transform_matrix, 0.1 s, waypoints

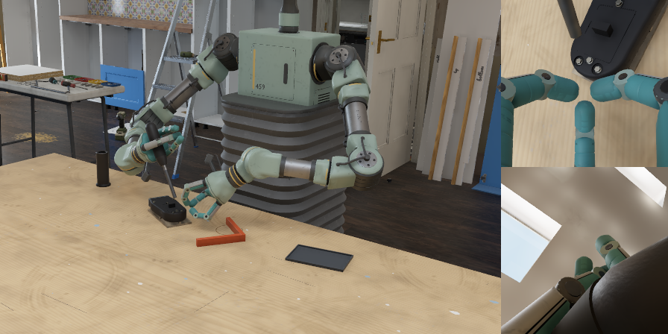R 504 -44 248, 15 86 49, -99 16 1, 26, tips 0 27 135, 14 13 156, -15 8 156. L 502 13 56, 38 -70 -60, -89 -45 -3, 13, tips 0 14 132, 12 -7 132, -12 -7 133. Base. Camera 1760 1157 689, -77 -57 -29, -60 80 3
right matrix: 0.068 -0.987 0.146 0.504 0.481 0.161 0.862 -0.044 -0.874 0.011 0.486 0.248; gripper: 0.026; thumb: 0.000 0.027 0.135; index: 0.014 0.013 0.156; middle: -0.015 0.008 0.156
left matrix: 0.248 -0.892 0.377 0.502 -0.549 -0.450 -0.704 0.013 0.798 -0.033 -0.602 0.056; gripper: 0.013; thumb: 0.000 0.014 0.132; index: 0.012 -0.007 0.132; middle: -0.012 -0.007 0.133
base: 0.000 0.000 0.000

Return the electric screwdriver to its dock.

right matrix: 0.065 -0.987 0.147 0.504 0.479 0.160 0.863 -0.045 -0.875 0.014 0.483 0.277; gripper: 0.028; thumb: 0.008 0.035 0.127; index: 0.013 0.009 0.155; middle: -0.014 0.004 0.155
left matrix: 0.253 -0.892 0.375 0.499 -0.546 -0.452 -0.706 0.020 0.799 -0.026 -0.601 0.081; gripper: 0.022; thumb: 0.000 0.018 0.132; index: 0.016 -0.009 0.132; middle: -0.015 -0.008 0.133
